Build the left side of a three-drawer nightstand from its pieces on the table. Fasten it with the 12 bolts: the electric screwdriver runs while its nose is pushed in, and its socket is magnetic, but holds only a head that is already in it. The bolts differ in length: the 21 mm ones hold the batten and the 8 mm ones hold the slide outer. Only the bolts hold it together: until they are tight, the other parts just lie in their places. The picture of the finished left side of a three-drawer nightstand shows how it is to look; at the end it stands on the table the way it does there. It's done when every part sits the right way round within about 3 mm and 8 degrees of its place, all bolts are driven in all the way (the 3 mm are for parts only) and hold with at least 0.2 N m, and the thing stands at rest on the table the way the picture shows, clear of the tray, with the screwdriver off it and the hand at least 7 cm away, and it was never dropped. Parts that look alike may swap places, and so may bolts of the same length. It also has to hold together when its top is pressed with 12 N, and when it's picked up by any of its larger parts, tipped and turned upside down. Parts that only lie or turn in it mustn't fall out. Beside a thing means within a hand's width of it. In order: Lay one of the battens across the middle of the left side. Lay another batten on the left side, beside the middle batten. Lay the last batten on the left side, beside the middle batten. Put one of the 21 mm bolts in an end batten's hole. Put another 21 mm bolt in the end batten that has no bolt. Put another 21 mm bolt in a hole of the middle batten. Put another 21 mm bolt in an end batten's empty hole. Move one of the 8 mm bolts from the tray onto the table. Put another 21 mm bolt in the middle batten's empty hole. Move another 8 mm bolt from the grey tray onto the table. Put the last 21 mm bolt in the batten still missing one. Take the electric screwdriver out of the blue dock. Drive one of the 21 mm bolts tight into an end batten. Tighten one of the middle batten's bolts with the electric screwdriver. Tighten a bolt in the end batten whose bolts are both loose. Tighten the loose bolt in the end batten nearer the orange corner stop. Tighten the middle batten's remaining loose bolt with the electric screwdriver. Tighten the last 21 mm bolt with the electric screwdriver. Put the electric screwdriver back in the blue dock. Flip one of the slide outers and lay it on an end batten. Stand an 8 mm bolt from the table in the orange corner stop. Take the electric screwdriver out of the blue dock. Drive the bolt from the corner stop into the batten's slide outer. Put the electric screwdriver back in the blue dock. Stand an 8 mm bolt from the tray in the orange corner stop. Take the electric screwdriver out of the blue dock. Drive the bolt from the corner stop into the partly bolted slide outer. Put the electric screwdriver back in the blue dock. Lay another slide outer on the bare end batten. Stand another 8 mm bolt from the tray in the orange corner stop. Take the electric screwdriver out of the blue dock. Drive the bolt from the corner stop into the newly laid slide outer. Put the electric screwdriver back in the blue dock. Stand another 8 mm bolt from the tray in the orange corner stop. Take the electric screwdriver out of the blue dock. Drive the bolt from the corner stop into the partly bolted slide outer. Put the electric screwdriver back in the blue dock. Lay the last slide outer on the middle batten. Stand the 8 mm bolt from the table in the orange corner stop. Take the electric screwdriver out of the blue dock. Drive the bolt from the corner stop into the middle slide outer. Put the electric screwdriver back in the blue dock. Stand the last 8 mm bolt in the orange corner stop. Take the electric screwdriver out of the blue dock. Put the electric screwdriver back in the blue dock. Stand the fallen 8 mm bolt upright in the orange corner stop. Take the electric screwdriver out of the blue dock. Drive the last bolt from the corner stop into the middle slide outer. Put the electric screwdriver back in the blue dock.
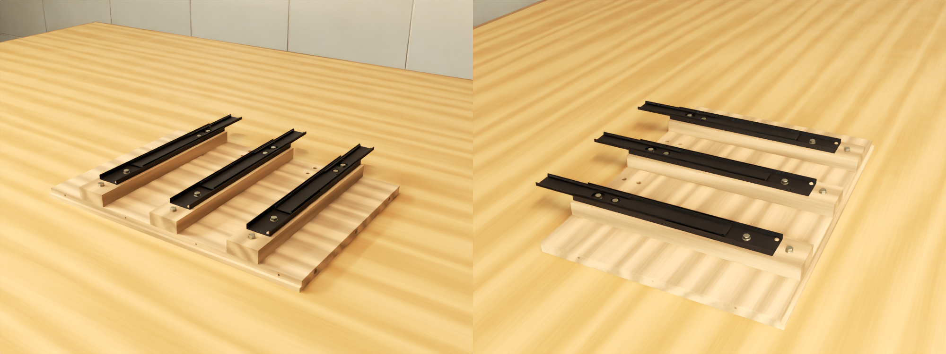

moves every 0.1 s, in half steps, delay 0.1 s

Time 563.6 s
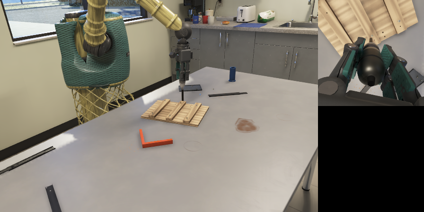C525 R524609570496600497466501594033e434476581

R486500498
R490500499
R494500501
hold
hold
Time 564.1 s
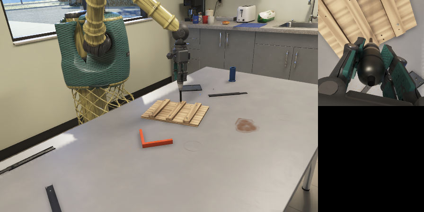C525 R522609570496600497466501594033e431475581

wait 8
R500498500
R500500500
hold
R498500502
R498502502
R500502500
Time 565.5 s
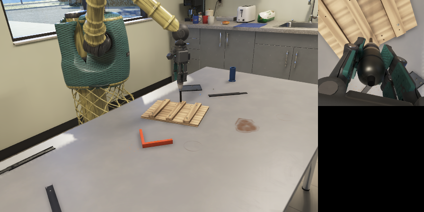C525 R522610570496600497466501594033e432475580

hold
R500498502
hold
hold
hold
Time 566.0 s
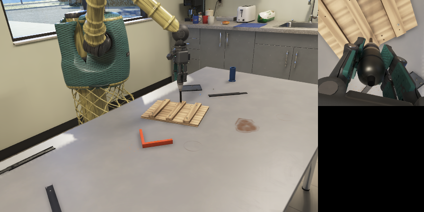C525 R522610570497600497466501594033e432475580

hold
hold
hold
hold
hold
hold
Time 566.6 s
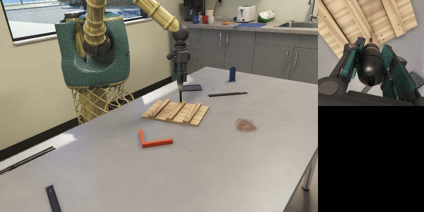C525 R522610570497600497466501594033e432475580

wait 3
R500498500500502500500
R500498500498510500500
R500498500498520500500
R500498502500524500500
R500498502500526500500
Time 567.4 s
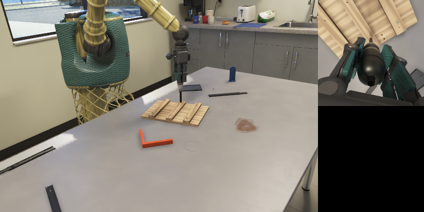C525 R522610570496600497476502597033e433474582

R500498502500526500500
R500498502500526500500
R500498502500526500500
R500500500500524500500
R498500500500524500500
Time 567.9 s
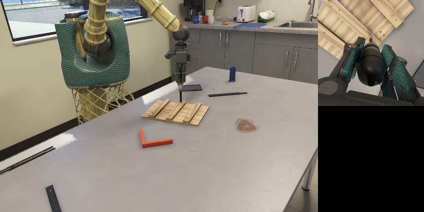C525 R522610570496600499503501600033e437472588

R498500500500526500500
R498500500498526500500
R500500500498524502500
R500500500500514502500
R500500500500506500500
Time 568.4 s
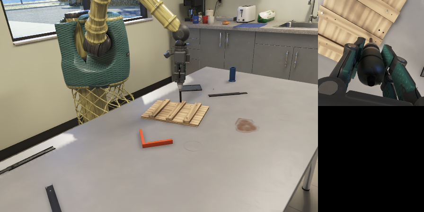C525 R522610570495600500524502597033e439470592

hold
hold
hold
hold
hold
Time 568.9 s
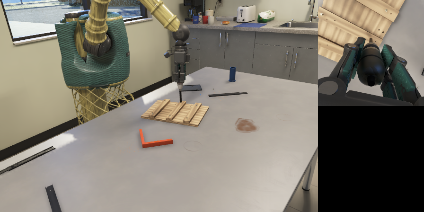C525 R522610570496600499525502597033e439470593

hold
hold
hold
hold
hold
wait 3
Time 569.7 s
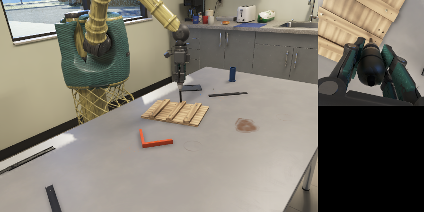C525 R522610570496600499525502597033e439470592

hold
hold
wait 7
R502498502500490500500e494506489
R502498502500476500500
R502498502500468500500
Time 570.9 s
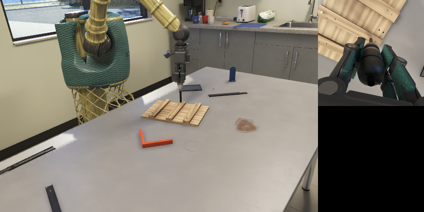C525 R522610570496600499519502598033e439471591

R500498502500466500500
R498498502500466500500
R496498503500466500500
R496498503500466500500
R498500502500466500500
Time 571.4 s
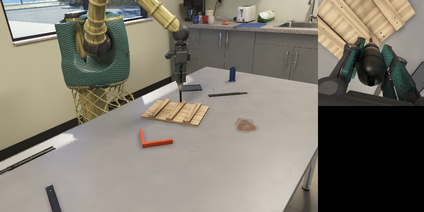C525 R521610570496600498484502599033e434473585

R500500502500466500500e486512474
R500500500500466500500
R498500498500468500500
R498500498500468500500
R500500500500466500500
